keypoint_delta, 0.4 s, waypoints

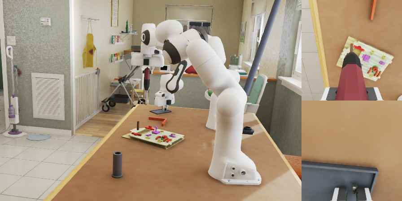R 135 575 2313, 1 100 0, 71 0 70, 12. L -12 222 1824, 0 100 2, 99 0 -16, 34. Camera 590, 1 22 98, 100 -4 0

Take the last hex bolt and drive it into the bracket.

R500501499508500508491500492 L501499500464500506532500495
